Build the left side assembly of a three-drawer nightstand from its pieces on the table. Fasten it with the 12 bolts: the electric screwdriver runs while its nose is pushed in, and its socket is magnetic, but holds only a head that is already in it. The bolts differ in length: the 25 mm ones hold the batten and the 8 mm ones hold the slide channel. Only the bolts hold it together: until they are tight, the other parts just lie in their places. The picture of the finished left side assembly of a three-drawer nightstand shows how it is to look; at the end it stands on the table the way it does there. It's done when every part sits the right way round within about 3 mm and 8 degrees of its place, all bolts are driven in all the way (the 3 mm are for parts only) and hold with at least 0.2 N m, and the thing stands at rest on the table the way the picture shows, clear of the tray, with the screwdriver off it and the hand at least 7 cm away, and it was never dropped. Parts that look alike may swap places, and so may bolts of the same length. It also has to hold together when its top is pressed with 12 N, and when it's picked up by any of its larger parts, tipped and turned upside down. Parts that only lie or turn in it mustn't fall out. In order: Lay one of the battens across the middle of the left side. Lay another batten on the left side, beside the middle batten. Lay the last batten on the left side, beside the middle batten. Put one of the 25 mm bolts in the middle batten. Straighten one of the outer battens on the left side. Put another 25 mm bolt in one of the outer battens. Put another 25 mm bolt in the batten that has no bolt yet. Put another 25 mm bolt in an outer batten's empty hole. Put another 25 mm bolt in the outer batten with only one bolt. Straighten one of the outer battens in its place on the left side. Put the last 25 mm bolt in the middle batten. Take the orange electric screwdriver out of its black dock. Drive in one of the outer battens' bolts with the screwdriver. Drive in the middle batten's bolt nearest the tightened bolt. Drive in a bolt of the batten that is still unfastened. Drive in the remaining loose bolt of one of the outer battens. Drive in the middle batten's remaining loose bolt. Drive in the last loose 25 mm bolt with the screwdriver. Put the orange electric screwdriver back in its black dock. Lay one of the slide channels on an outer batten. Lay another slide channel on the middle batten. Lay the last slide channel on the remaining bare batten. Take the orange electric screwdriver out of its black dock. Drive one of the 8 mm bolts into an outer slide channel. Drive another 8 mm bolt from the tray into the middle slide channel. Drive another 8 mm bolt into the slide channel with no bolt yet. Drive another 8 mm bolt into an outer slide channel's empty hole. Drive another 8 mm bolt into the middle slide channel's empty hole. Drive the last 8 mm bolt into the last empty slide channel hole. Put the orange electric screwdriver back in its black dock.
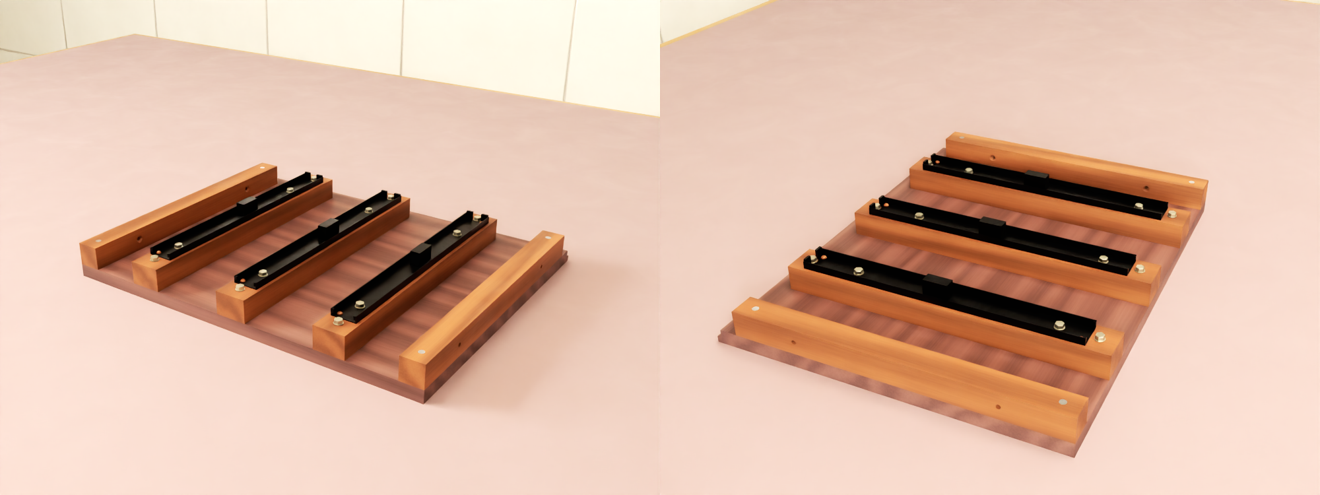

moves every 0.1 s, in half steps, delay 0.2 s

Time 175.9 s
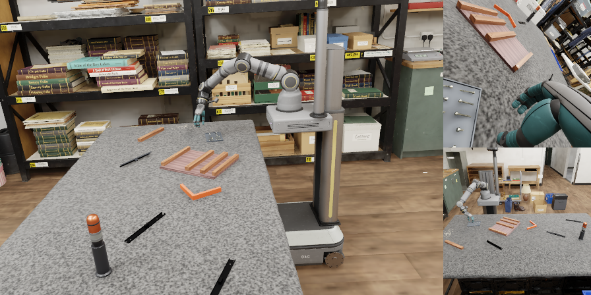C522 R459665774500600500453500412042t513512605i518566605m503567605e523578758

B460441500
B461442500
B462444500
B465448500
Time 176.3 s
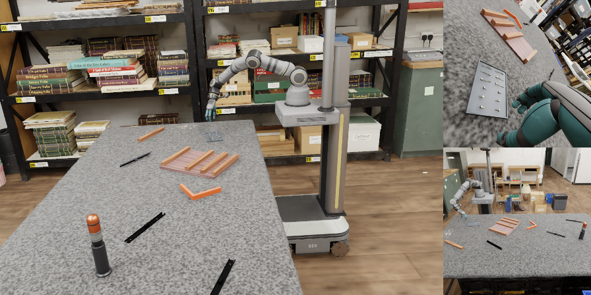C522 R475665798500600500453500412042t513512605i518566605m503567605e539578782

B468453500
B473459500
B478466500
B483474501
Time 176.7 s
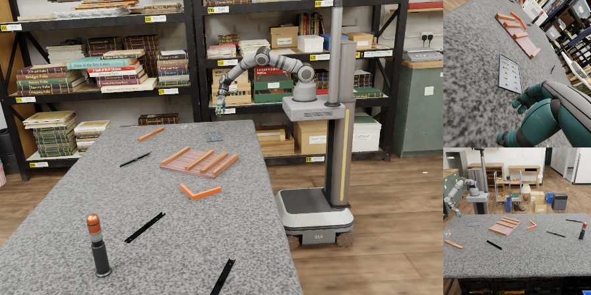C522 R489665819500600500453500412042t513512605i518566605m503567605e553578804

B488482501
B494491500
B499496502
B501494507
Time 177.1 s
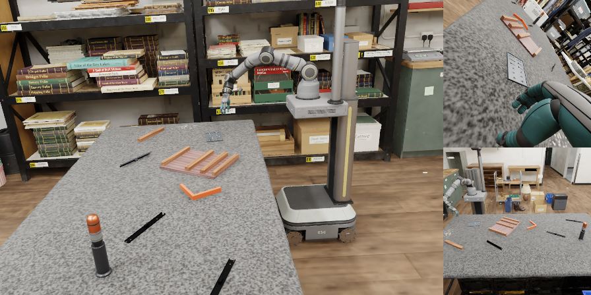C522 R496665829500600500453500412042t513512605i518566605m503567605e561578816

B500488514
B500481520
B500475527
B500470533
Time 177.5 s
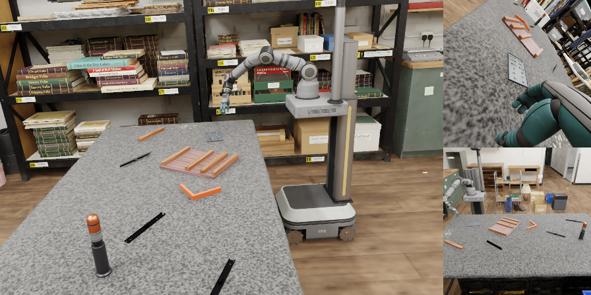C522 R495665828500600500455500411042t513512605i518566605m503567605e561578817

B500464539
B501459544
B502454550
B502449555
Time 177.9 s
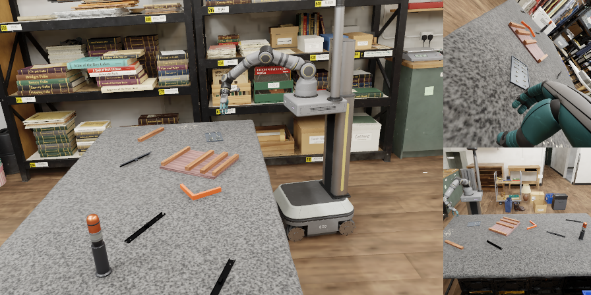C522 R493665827500600500464500407042t513512605i518566605m503567605e560578823

B502444560
B502440565
B503437569
B503434572
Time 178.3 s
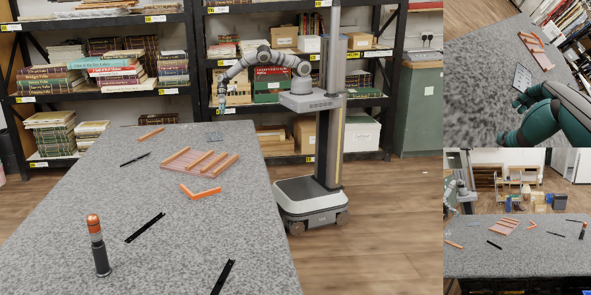C522 R490665826500600500480500402042t513512605i518566605m503567605e557578831

B503431575
B504428578
B504426581
B504425583
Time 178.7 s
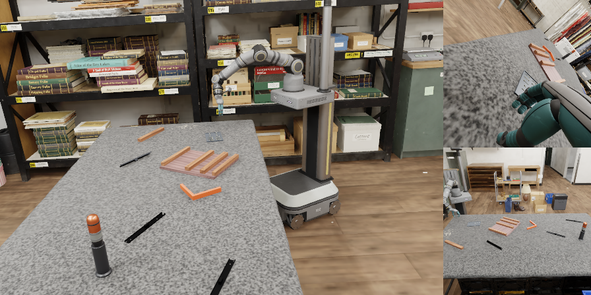C522 R487665822500600500501500400042t513512605i518566605m503567605e551578842

B504424583
B505423584
B505422584
B504423584
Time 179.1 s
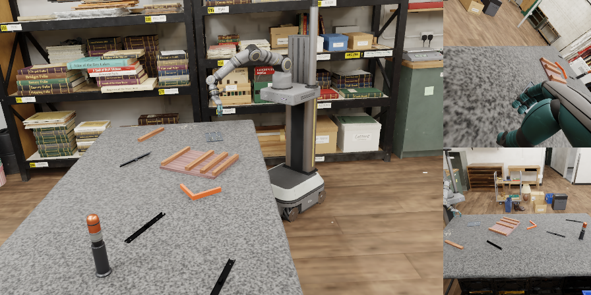C522 R484665818500600500525500403042t513512605i518566605m503567605e543578852

B504424583
B504425582
B504427580
B504429577
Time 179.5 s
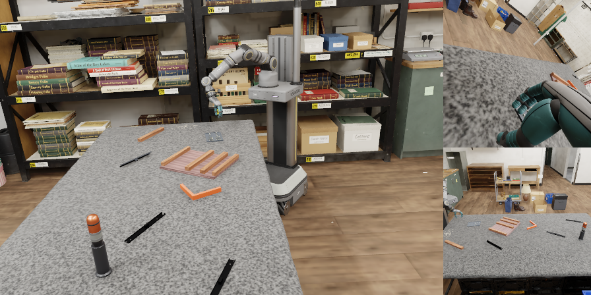C522 R483664813500600500548500412042t513512605i518566605m503567605e531578860

B503431574
B503434571
B503438568
B503442564
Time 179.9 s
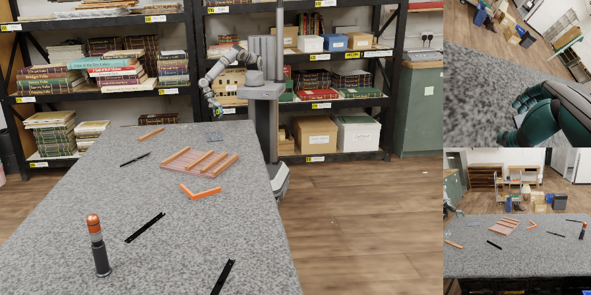C522 R482665808500600500566500425042t513512605i518566605m503567605e519578865

B502446559
B501450554
B501455549
B501460543
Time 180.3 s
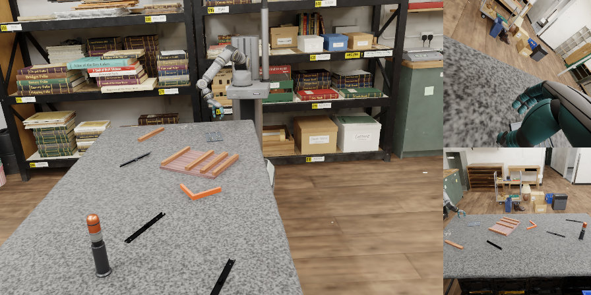C522 R483665804500600500578500438042t513512605i518566605m503567605e508578866

B501466537
B500472531
B500477525
B500483519
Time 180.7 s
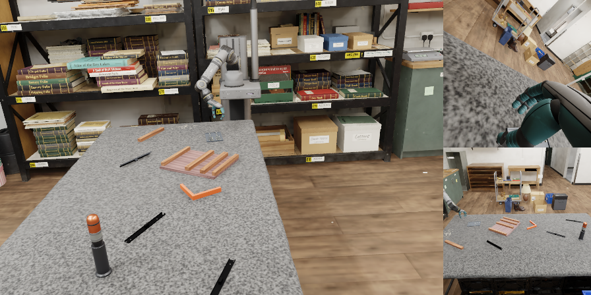C522 R483665801500600500585500448042t513512605i518566605m503567605e501578866

B500489513
B500494506
B500495501
B501489499
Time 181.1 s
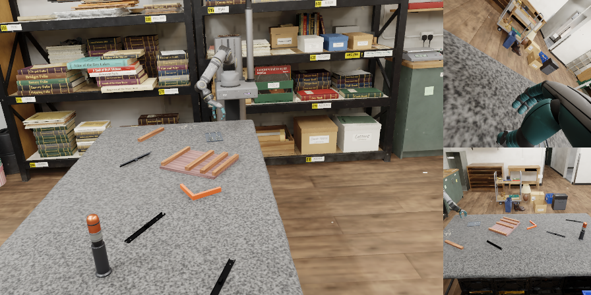C522 R484665800500600500588500452042t513512605i518566605m503567605e497578866

B502479500
B503468500
B503459500
B504451499
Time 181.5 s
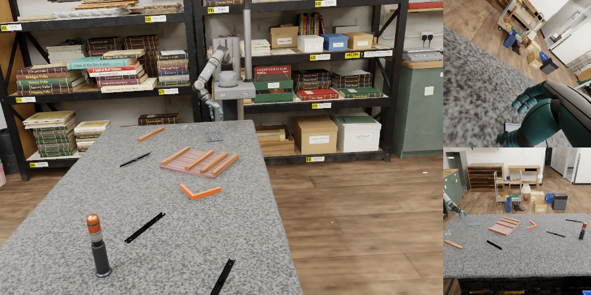C522 R478665800500600500588500452042t513512605i518566605m503567605e493578866

B505444499
B505438500
B505434500
B506431500
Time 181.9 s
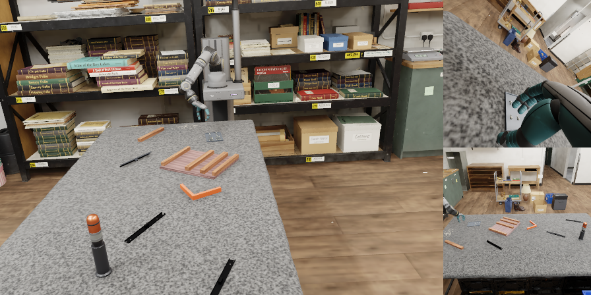C522 R457665798500600500588500452042t513512605i518566605m503567605e473578864

B506429500
B506428500
B506429499
B506432499
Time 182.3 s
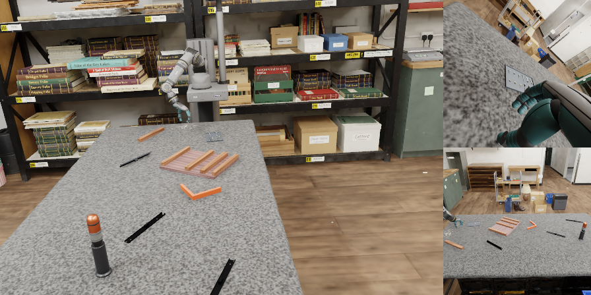C522 R428665795500600500588500452042t513512605i518566605m503567605e445578861

B506437500
B505442500
B504449500
B503456499
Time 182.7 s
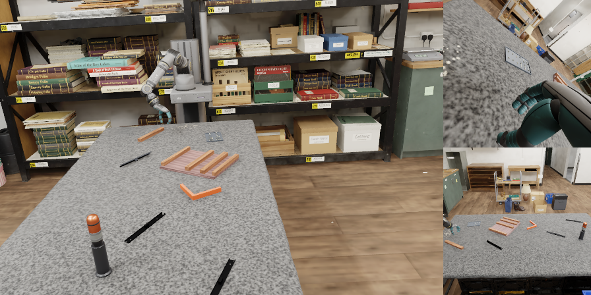C522 R400665793500600500588500452042t513512605i518566605m503567605e416578859

B503465499
B502475500
B502485500
hold
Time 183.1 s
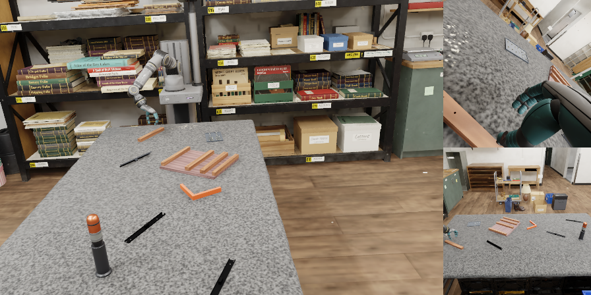C522 R382665792500600500588500452042t513512605i518566605m503567605e397578857

hold
hold
hold
hold
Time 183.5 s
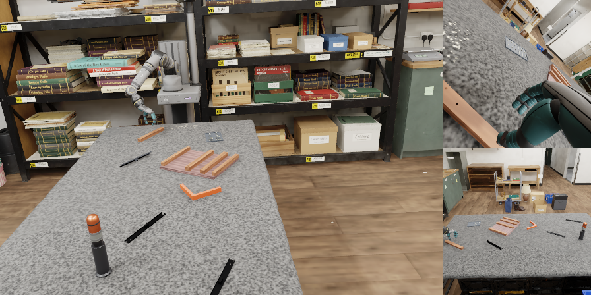C522 R380665791500600500588500452042t513512605i518566605m503567605e393578857

hold
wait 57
R498506502
R496516504
R495532507
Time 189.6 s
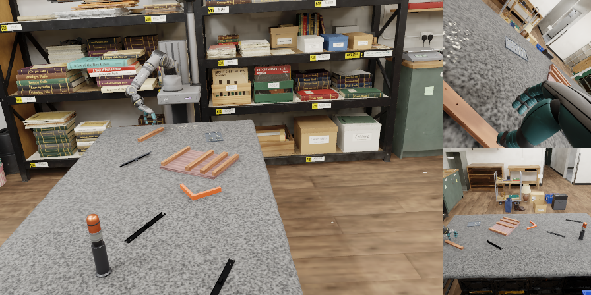C522 R380665791500600500588500452042t513512605i518566605m503567605e394578857

R493548507
R493560509500498500500
R495568511
R497564508
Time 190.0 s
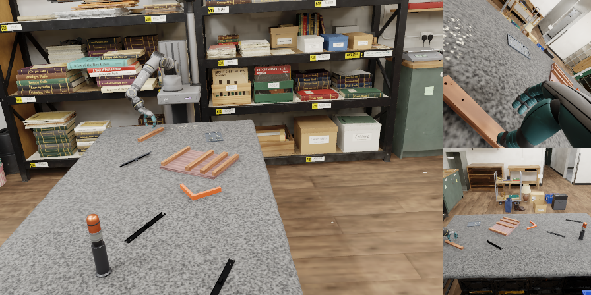C522 R379670792500600500588500452042t513512605i518566605m503567605e393580856

R499554506
R498538504
R500524502
R500512500
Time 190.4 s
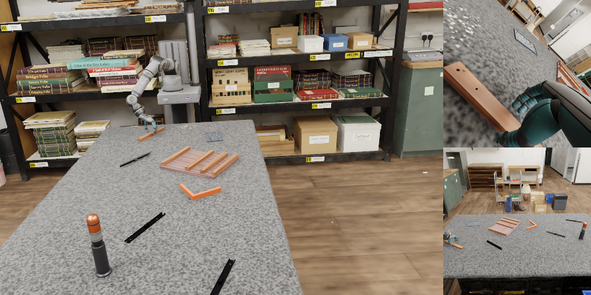C522 R379680793500600500588500453042t513512605i518566605m503567605e391586855

R500506500
hold
hold
hold
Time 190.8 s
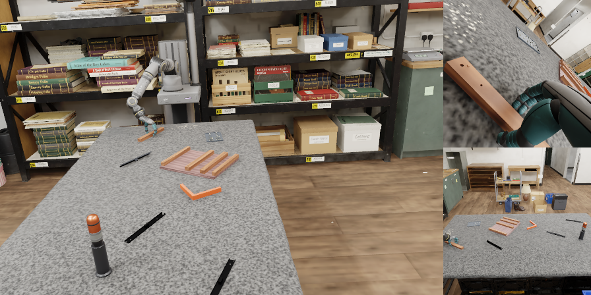C522 R379682794500600500588500453042t513512605i518566605m503567605e391589854

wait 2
Rt500506500i500495500m500495500
hold
Rt500506500i500495500m500495500
Rt500506500i500495500m500495500
Rt500505500i500495500m500495500
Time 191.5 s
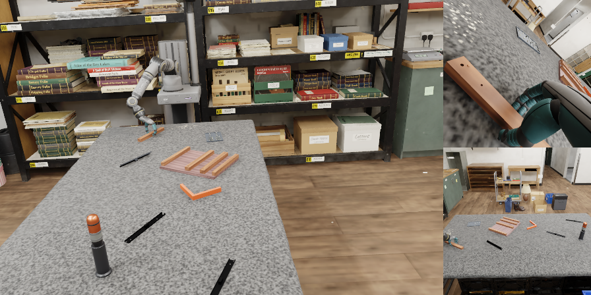C522 R379682794500600500588500453033t513516605i518562605m503562605e391589854

Rt500506500i500495500m500495500
Rt500506499i500495500m500495500
Rt500501499i500499500m500499500
Rt500505498i500498499m500499499
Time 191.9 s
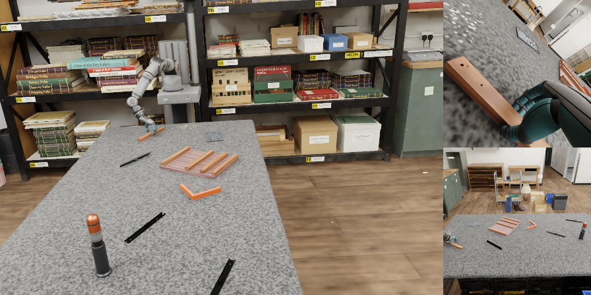C522 R379682794500600500588500453023t513522605i518557605m503557606e391589854

Rt501509498i500495499m501498499
Rt501512497i500493498m501496498
hold
hold
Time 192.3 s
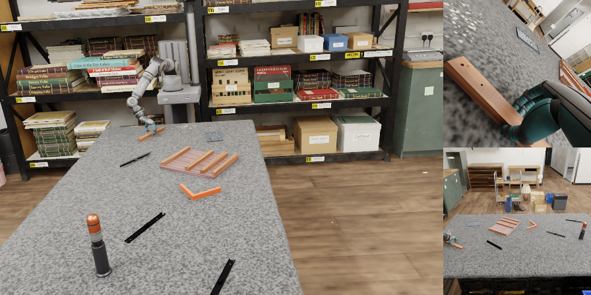C522 R379682794500600500588500453022t513523604i518557605m503557605e391589854

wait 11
Ri499493498
Rt502511497
hold
hold
